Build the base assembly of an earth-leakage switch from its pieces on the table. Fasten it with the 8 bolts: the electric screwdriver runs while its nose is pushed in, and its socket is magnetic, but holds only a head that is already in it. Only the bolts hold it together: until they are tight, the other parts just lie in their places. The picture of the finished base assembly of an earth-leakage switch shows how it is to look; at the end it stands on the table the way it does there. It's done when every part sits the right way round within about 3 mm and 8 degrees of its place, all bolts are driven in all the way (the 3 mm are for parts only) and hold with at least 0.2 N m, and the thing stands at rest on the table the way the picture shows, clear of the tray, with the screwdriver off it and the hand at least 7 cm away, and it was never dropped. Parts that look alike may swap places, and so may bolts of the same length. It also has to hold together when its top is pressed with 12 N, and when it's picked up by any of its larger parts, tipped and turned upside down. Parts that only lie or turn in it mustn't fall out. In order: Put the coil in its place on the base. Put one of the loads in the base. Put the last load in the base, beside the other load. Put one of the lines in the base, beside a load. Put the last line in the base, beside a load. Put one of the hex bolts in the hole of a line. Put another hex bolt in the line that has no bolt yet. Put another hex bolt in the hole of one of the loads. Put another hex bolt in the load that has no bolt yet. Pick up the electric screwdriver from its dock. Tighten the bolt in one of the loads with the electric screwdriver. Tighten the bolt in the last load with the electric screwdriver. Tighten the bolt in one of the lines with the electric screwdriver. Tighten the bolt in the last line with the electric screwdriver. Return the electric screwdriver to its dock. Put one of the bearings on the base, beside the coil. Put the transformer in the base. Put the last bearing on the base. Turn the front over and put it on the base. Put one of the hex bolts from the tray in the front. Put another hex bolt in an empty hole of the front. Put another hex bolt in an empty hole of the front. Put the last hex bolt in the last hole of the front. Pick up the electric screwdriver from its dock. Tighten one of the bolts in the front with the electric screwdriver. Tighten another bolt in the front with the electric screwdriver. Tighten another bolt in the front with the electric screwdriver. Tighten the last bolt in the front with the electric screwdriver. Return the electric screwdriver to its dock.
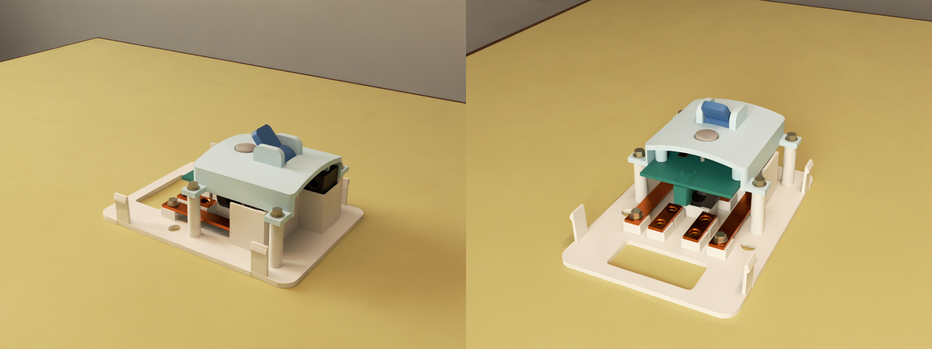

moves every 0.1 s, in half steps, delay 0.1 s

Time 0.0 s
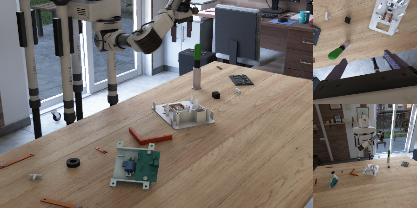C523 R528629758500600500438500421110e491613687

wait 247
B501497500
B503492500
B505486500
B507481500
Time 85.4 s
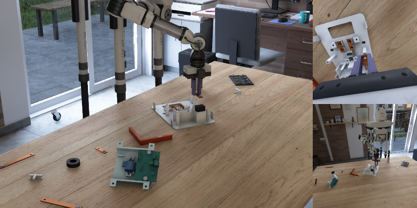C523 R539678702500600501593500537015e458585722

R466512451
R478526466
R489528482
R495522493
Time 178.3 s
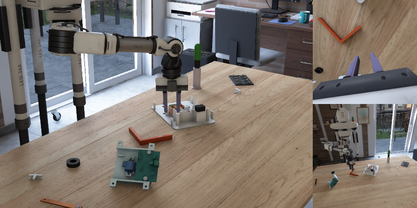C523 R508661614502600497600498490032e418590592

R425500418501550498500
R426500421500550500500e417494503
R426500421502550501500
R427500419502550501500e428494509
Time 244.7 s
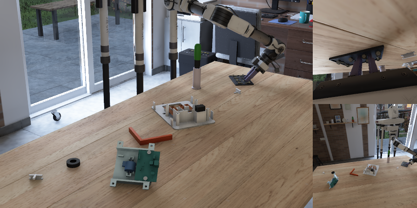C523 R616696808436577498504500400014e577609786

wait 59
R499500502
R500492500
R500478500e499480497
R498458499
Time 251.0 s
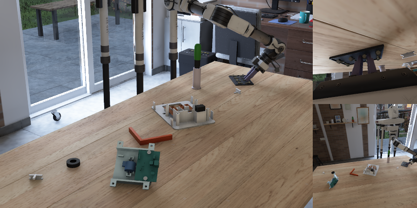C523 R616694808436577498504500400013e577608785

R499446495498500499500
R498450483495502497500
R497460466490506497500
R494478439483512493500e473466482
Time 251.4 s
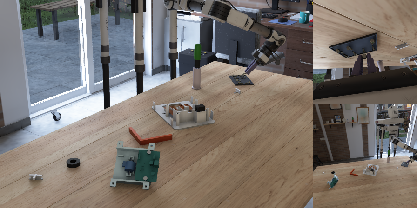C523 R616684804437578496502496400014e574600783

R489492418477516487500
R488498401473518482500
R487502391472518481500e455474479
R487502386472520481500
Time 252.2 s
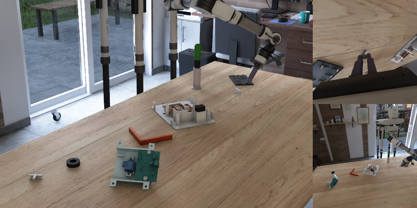C523 R610683759456587479468462413013e555591774

R461498395471524474500
R447498403470526471500
R436502410471526470500e414480485
R426498421474526469500
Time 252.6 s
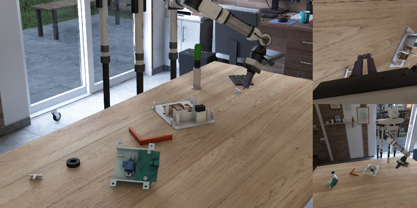C523 R599683738469589467443455431013e539587770

R418498434476526470500e399476495
R410496444477526468500
R405496452479526467500e391480509
R401498464481524468500
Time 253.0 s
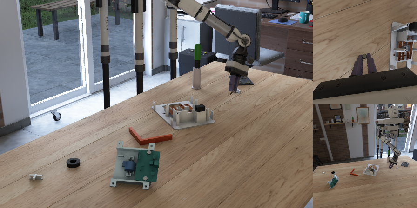C523 R582683726481589458424459449013e522583770

R399498472482522471500
R397498478483522469500
R395498481485522470500e388498539
R395500481486522469500
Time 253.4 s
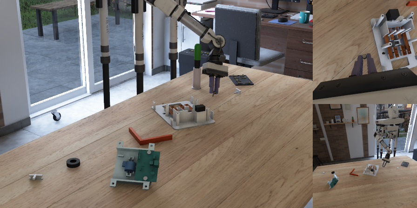C523 R557682720494585447408475470013e491581777

R401500480487520470500
R410500483488516472500e406516552
R425502487490514478500
R443514490493510484500
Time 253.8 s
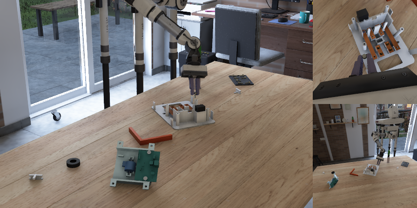C523 R540682716503581441402491483013e474584786

R465528493497506489500
R481528496499504495500
R494522499
R500512500
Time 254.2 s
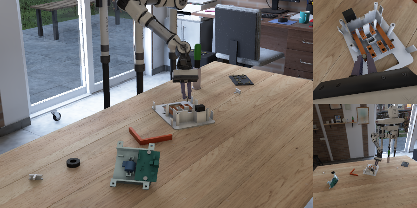C523 R533687715506579439401498488013e466591791

hold
hold
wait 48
R500504500
R499508497
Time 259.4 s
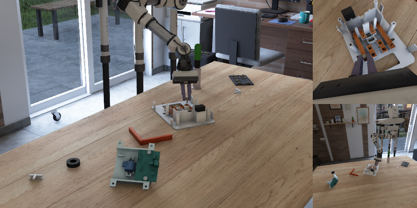C523 R533688715506579439401498488013e466592791

R499510497
R500508500
R500506500
R500504500
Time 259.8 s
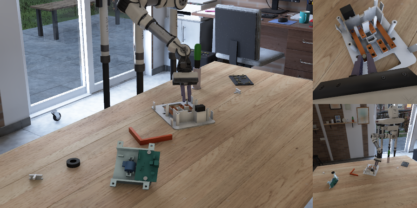C523 R533689715506579439401498488013e466593791

R500504500
R500506500
R500500500
hold
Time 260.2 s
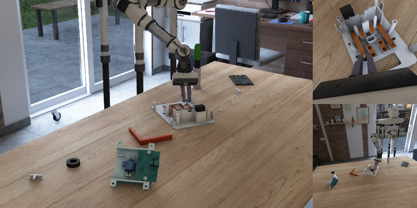C523 R533690715506579438401498488013e466593791

hold
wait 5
R500500500
R500498500
hold
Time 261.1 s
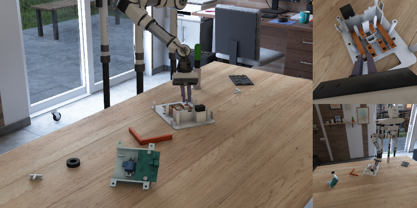C523 R533690715506579439401498488013e466593791

hold
R500502500
R501506498
hold
R502504501
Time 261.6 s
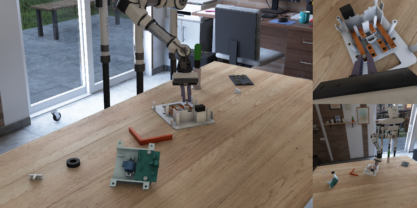C523 R533690715506579439401498488013e466593791

hold
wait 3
R500502500
R500498500
R499498502
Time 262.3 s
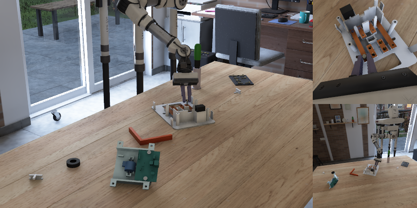C523 R533690715506579439401498488013e466593791

hold
R499502502
R500506500
hold
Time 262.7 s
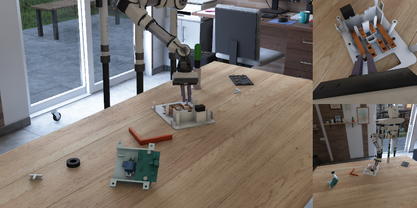C523 R533690715506579439401498488013e466593791

hold
hold
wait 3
R500502500
R500504500
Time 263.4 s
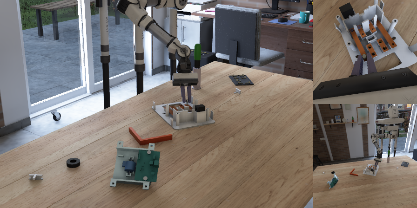C523 R533690715506579439401498488013e466594791

R500506500
R502506501
R502508501
R500500500
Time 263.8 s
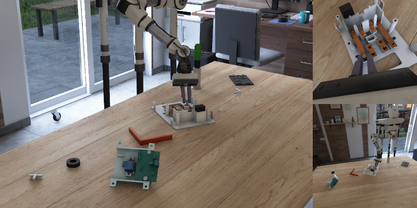C523 R533691715506579438401498488013e466595791

hold
hold
hold
hold
hold
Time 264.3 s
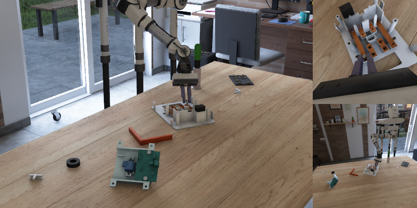C523 R533691715506579439401498488013e466594791

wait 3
R500498500
hold
R499500502
R499504502
R500506500
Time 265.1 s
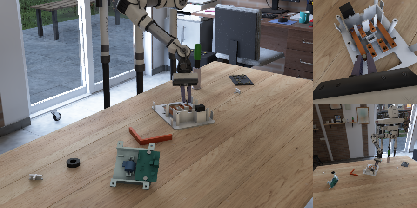C523 R533691715506579439401498488013e466594791

hold
hold
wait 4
R500502500
R500504500
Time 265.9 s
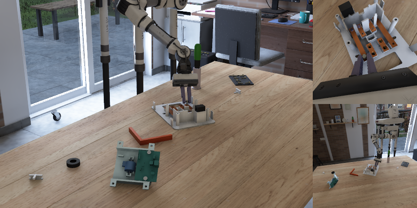C523 R533691715506579439401498488013e466595791

R500506500
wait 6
R500502500500500500514
R500502500500500500508
hold
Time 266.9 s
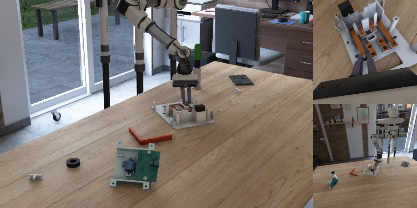C523 R533692715506579439401498488013e466596791

hold
hold
hold
R500498500
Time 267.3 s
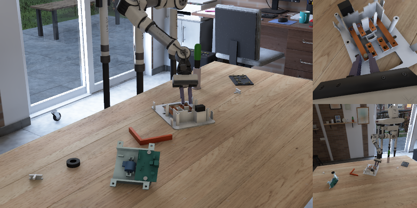C523 R533692715506579439401498488021e466596791

R500492500
R500486500
R500482500
R500482500
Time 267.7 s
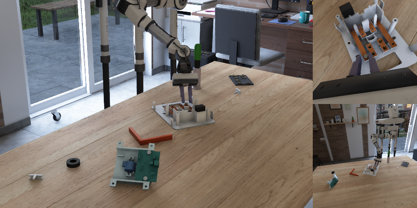C523 R533690715506579439401498488021e465594791

R500484500
R500488500
hold
hold
